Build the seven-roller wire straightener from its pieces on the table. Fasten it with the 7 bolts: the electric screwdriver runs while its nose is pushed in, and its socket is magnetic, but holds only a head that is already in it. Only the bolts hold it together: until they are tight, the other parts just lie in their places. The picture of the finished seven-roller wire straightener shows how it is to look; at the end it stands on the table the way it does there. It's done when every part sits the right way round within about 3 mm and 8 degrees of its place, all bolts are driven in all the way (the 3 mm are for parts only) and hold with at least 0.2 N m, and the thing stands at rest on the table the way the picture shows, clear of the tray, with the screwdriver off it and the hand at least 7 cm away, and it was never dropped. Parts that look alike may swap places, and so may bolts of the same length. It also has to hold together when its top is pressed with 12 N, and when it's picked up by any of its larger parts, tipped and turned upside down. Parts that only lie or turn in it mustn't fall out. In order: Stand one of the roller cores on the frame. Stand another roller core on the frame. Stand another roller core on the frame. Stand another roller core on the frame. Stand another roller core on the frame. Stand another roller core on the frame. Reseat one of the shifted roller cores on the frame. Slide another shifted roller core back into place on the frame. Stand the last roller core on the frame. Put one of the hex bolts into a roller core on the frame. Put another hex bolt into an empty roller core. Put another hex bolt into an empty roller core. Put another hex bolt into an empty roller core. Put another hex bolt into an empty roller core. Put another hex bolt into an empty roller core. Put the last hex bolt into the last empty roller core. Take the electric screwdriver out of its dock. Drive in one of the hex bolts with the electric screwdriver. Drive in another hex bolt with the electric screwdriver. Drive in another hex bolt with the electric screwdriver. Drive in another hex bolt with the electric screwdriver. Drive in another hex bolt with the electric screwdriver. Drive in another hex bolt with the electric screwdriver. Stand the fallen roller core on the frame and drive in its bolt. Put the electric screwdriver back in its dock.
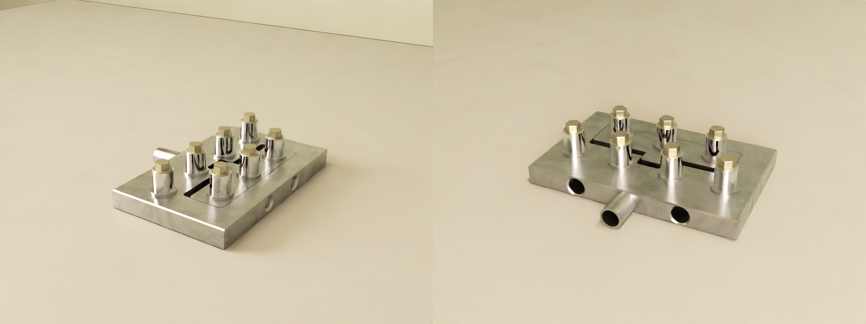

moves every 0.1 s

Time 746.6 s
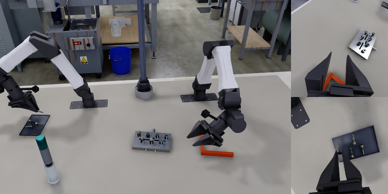C535 R367698507537593496491500400013 L541691443429565473464500593045

R514475478509491501500
R516483469513488504500
R518490463515486508500
R519494459516485511500
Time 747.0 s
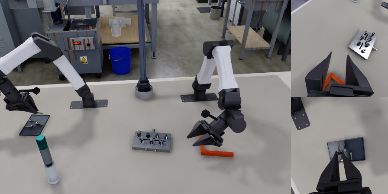C535 R370693498534594508503507400013 L541691443429565473465500593045

R521497458515485514500
R522498458514485517500
R525499460512486519500
R528499460511486520500
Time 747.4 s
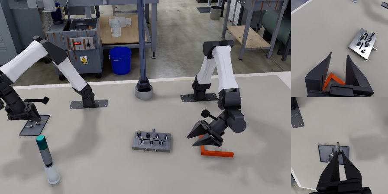C535 R378692483518596524521520404013 L541691443429565473464500593045

R531500461508487521500
R533500461506487522500
R535501463504487522500
R537500463501487523500
